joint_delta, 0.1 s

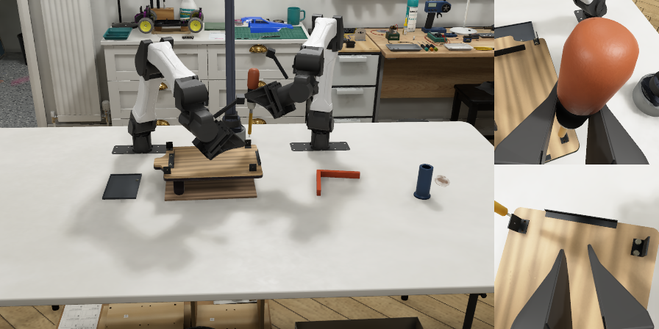R joints 28 29 79 73 47 95, 344 18 151, -33 59 -74, 91 41 -8, 21. L joints 22 -10 114 67 28 89, 222 50 250, -27 -85 -46, -91 37 -17, 29. Camera 1876 -40 835, -90 5 -44, 5 100 0

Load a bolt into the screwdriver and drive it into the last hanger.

R501502496502517516495 L496506507500500490490
